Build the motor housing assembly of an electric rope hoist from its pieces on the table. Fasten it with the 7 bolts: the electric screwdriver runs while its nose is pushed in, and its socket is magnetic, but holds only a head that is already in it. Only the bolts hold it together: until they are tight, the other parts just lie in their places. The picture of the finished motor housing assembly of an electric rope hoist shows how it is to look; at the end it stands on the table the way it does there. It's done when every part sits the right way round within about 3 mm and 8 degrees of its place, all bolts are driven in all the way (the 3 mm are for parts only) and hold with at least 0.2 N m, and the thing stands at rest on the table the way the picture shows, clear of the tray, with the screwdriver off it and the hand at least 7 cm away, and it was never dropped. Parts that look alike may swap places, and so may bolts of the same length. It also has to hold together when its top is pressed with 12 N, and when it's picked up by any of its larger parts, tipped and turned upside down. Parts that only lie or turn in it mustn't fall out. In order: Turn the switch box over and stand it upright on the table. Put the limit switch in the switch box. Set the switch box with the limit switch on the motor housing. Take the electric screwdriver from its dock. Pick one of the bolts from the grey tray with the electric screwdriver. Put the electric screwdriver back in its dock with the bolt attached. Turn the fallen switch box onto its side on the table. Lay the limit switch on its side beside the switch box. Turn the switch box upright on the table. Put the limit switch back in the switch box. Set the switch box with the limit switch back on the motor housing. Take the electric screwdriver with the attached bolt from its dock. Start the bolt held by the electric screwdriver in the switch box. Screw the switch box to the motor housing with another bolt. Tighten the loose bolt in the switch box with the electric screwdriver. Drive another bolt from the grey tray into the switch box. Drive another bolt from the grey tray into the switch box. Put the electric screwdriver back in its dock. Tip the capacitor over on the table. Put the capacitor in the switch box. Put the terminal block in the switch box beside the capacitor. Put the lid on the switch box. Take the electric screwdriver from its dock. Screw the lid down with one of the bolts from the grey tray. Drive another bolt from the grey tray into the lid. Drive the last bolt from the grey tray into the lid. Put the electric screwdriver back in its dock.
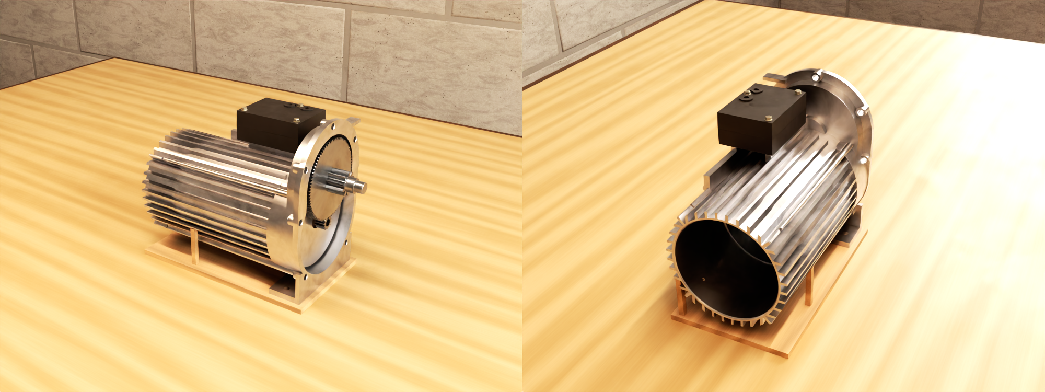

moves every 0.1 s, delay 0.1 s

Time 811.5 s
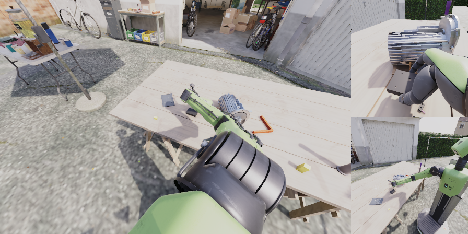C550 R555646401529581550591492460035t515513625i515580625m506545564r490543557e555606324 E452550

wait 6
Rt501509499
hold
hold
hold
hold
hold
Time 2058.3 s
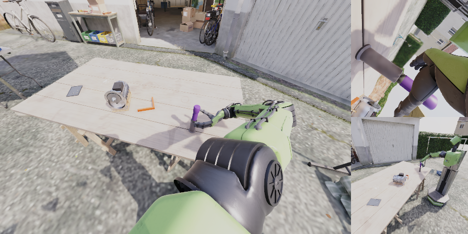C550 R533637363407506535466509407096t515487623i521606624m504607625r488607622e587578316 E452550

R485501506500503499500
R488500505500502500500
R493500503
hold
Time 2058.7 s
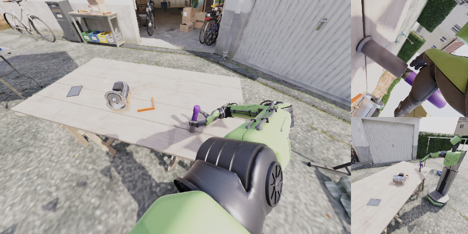C550 R527637365408507539462510408096t515487623i521606624m504607625r488607622e586579316 E452550

hold
hold
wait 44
R498500501500500500500
R492501503500502500500
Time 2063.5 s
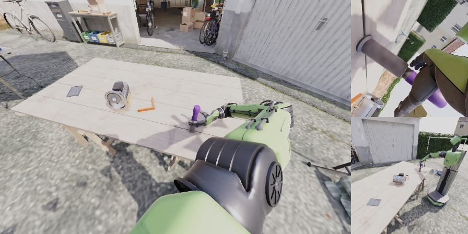C550 R527637365408507539462510408096t515487623i521606624m504607625r488607622e586579316 E452550

R487502505500503500500
R487502506500504500500
R488501507500504501500
R489500507500503500500
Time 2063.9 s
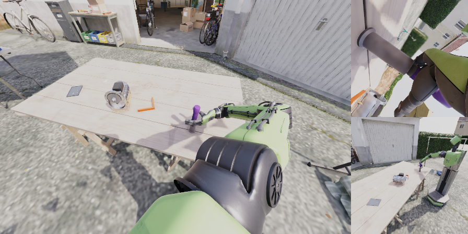C550 R522638368410507543457510410096t515487623i521606624m504607625r488607622e586580316 E452550

R489500507500503500500
R491500506500503500500
R494501504500502500500
hold
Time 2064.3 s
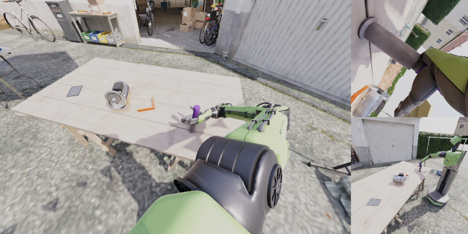C550 R518638371412507547453509412096t515487623i521606624m504607625r488607622e585582316 E452550

R499500501
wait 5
Rm500499501
Ri498500500m500485500r500494501
Ri497500500m500457489r500465498
Rm501444465r501438473
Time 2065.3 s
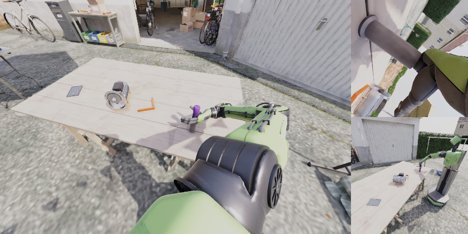C550 R518638371413507548453510412096t515487623i521606624m504602625r488606622e585582316 E452550

Ri498500500m502460456r502447452
R500500500i498500500m502483467r502475451
Ri497500500r501495476
Ri497500500
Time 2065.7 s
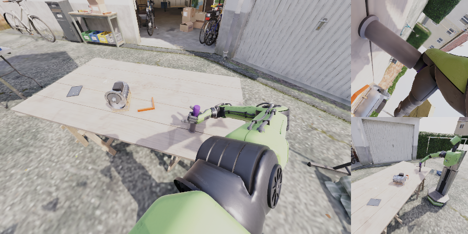C550 R518638371413507548453510412073t515487623i518606624m506545581r490541577e585582316 E452550

Rm500499497r500500495
Rt500509502i499500500m500500495r500501491
Rt500511502m500500496r500501493
Rt500509501
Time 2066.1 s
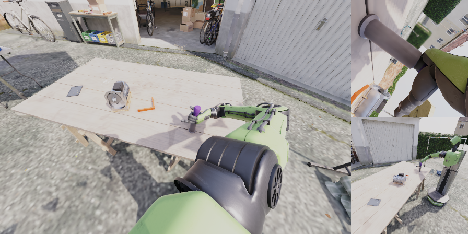C550 R517638371413507548452510413070t515490623i515606624m506543577r490539572e585582316 E452550

Rt500505500i501500500
Rt500504500
Rt500505500
Rt500505500
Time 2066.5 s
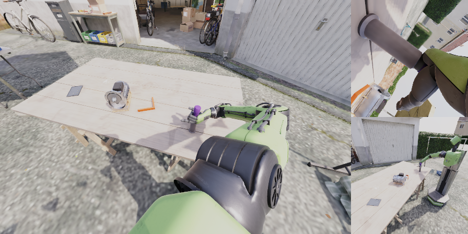C550 R517638371413507548452510413059t515500624i515604624m506543576r490538571e585582316 E452550

Rt500506500
Rt500506500
Rt500506500
Rt500505500
Rt500504500
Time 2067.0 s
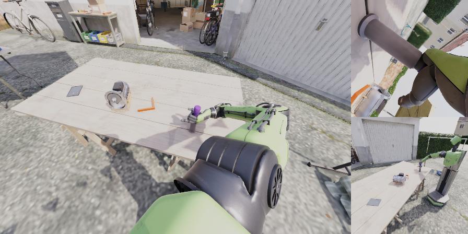C550 R517638371413507548452510413050t515509624i516604624m506543576r490538571e585582316 E452550

Rt500504500
hold
Rt500502500
Rt500502500
hold
Rt500502500
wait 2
Rt500497500i500499500
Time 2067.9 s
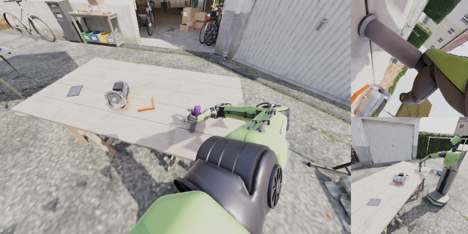C550 R517638371413507548452510413043t515516624i516604624m506543576r490538571e585582316 E452550

Rt500506499i500491502
Rt501519497i500478504m500499497r500502495
Rt502531492i501467502
Rt502527491i501469499m500500497r500502495
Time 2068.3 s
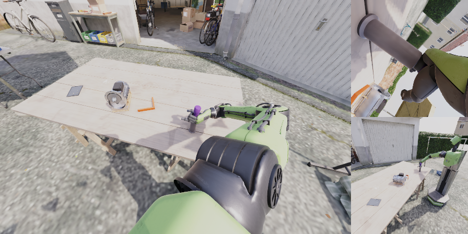C550 R517638371413507549452509413021t516528623i516587628m506542575r490538570e585582316 E452550

Rt502520492i502475495m500500496r500502495
Rt501508497m500500496r500502495
Rt500502500m500500496r500502495
Rt501518497i503476485r500502495
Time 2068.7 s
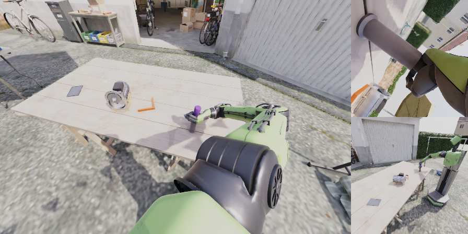C550 R517638371413507549452509413000t518552615i517560625m506540574r490536569e585583316 E452550

Rt501524494i503476486m500500496r500502495
Rt502524493i503478488r500502495
Rt502521490
Rt502521489i505472487r500502495
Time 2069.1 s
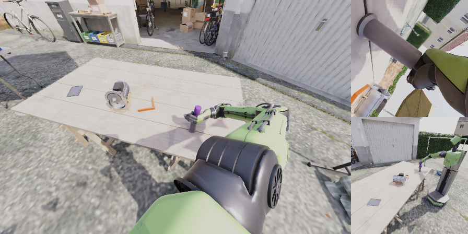C550 R517638371413507549452509413000t518559619i515564625m506540573r490536568e585583316 E452550

Ri506470486m500500496
Rt502520488
hold
hold
Rt501520488
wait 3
Rt501521487i506467485
hold
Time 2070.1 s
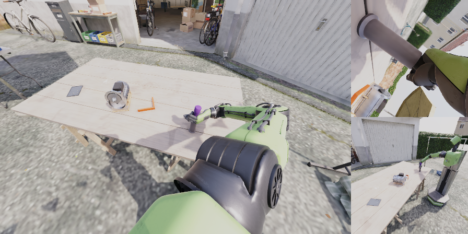C550 R517638371413507549452510413000t519561619i516566625m506541573r490536568e585582317 E452550

hold
hold
hold
hold
Rt501520487
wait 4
R503495500
R503487500e500487500
R503478499r500502495e500478500
R502472498e500472500
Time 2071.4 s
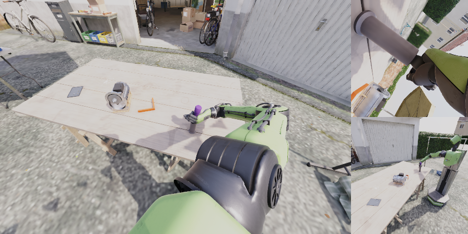C550 R517638371413507549452509413000t519562619i516566625m506540573r491536567e585584316 E452550

R500471498r500502495e500471500
R499475498e500474499
R500481499e501480499
R500490499r500502495
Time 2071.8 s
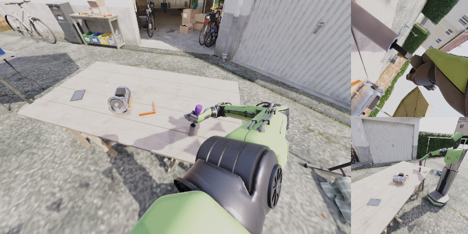C550 R518637371412506547453509412000t519562619i516566625m506540573r491535567e585583317 E452550

hold
hold
hold
hold
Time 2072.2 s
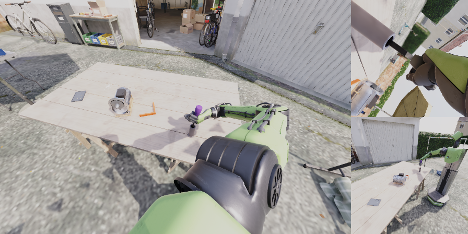C550 R517638371412506547453509412000t519562619i516566625m506540573r491535567e585582316 E452550

Rt501520488
R500498499
R500492500e500491500
R500483500499500499500t501520487e500483500
R500476499e500476500
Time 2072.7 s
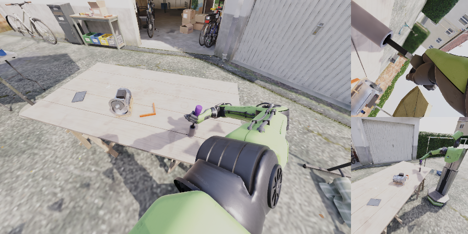C550 R518638371412506548453509412000t520561619i516566625m506540573r491535567e585583316 E452550

R500473499e500473500
R500474499e500474499
R499478499e501477499
R500486499e501484498
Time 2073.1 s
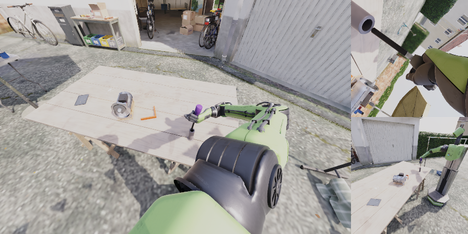C550 R518637371412507547454509412000t520562619i516566625m506540573r491535567e585583317 E452550

R500494499500501499500
hold
hold
hold
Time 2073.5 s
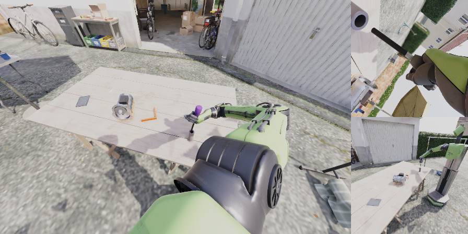C550 R518638371412507548453509412000t520562619i516566625m506540573r491535567e585582316 E452550

hold
hold
hold
hold
hold
hold
hold
hold
hold
hold
hold
hold
hold
hold
hold
hold
hold
hold
hold
Ri505466484
Rt500519488
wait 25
R500496499
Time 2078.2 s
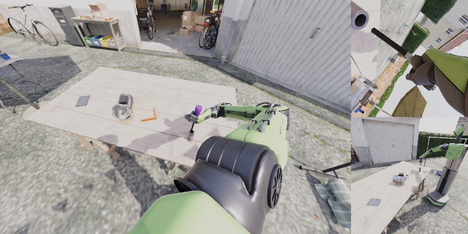C550 R518638371412507548453509412000t520562619i516566625m506540573r491535567e585582316 E452550

R500488499e500489500
R500480499t500518489e500481500
R500475499e500476500
R499471499e500472500
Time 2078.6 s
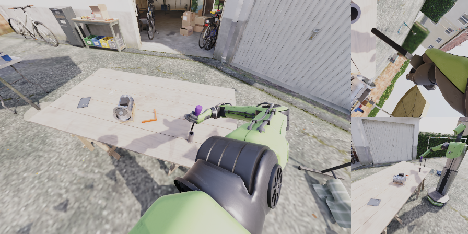C550 R518638371412507548453509412000t520561619i516566625m506540573r491535567e585583316 E452550

R499470500e500470500
R500470499e501469498
R500473498e501471497
R500478498e501476496
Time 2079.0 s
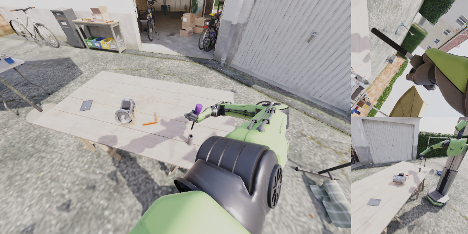C550 R517636371411506545455509411000t520561619i516566625m506540573r491535567e585582317 E452550

R500486498e501483496
hold
hold
hold
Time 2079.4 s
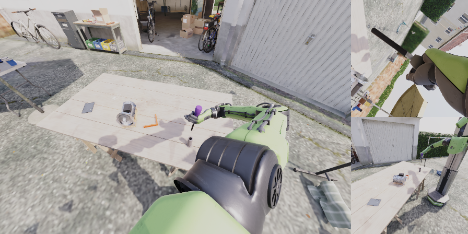C550 R518638371412507548453509412000t520561619i516566625m506540573r491535567e585582316 E452550

hold
R500499500
hold
R499499499 B502500502
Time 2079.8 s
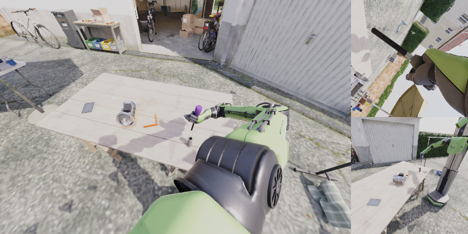C550 R518638371412507548453509412000t520561619i516566625m506540573r491535567e585582316 E452550

R496498499 B508500509
R489497499500499499500 B516500520
R481495500500498498500 B525501530
R477494499499498498500 B534501540
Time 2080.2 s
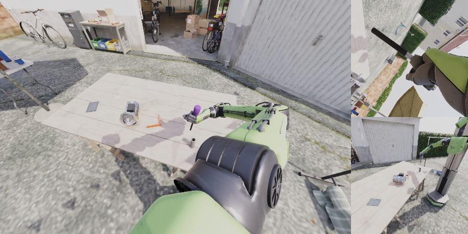C550 R514637371412506547454510412000t520561619i516566625m506540573r491535567e586582316 E452550

R477494498499498498500 B542502548
R481494497500498498500 B548502556
R483493496500498499500 B553503562
R486494496500498499500 B558504568
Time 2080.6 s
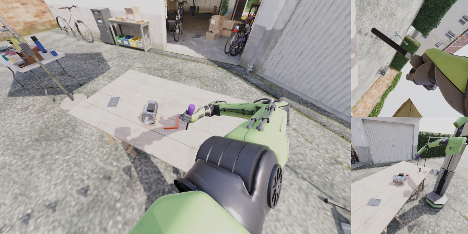C550 R507634369411508544457511410000t520561619i516566625m506540573r491535567e588579315 E452550

R487495497r500502495 B563504573
R489496497499499499500 B566505574
R491496497499499499500 B567505577
R493496497 B567505578
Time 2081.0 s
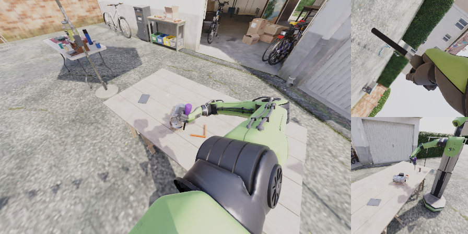C550 R502632367410508542459510409000t520561619i516566625m506540573r491535567e589578314 E452550

R496498497500500499500 B566505576
B565505575
R501500499 B562505571
R504501500 B559504566
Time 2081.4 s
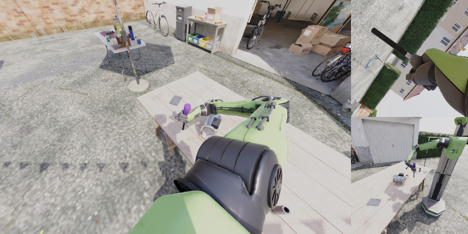C550 R501632367410509542459511409000t520561619i516566625m506540573r491535567e589577315 E452550

R507502500500501500500 B554503560
R509502501 B547503554
R511502501500502500500 B540503547
R513503500 B533502537
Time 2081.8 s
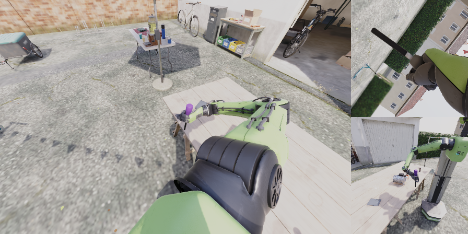C550 R505633368410509543458511410000t520561619i516566625m506540573r491535567e588578316 E452550

R516505501500502500500 B525501526
R519506502499503501500 B517501518
R521505502499503501500 B508501510
R520505501500502500500 B503501502
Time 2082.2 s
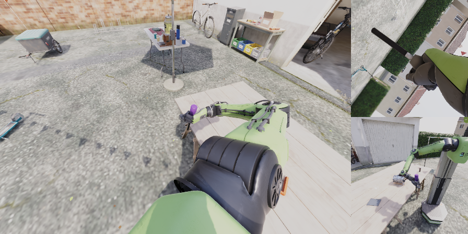C550 R512636369411508546455509411000t520561619i516566625m506540573r491535567e586580316 E452550

R518504500500502500500 B506501496
R515504502500502500500 B512501490
R511504504500502500500 B519501483
R511505504499502500500 B525500476
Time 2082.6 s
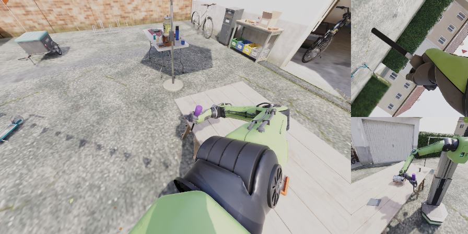C550 R518638371413506548453510412000t520561619i516566625m506540573r491535567e584582317 E452550

R513505503499502500500 B531500468
R516504501500502500500 B536499462
R515503501500502500500 B541499457
R513503501 B546498453
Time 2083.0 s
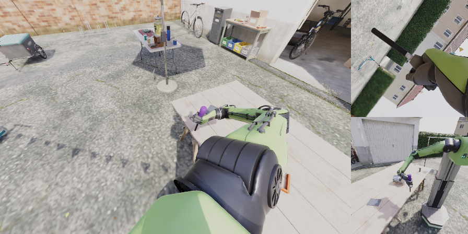C550 R525640372414506550450509414000t520561619i516566625m506540573r491535567e585584315 E452550

R509503502499502499500 B550497449
R509503501 B555497446
R508502500 B559496445
R506501500500501500500 B562496441
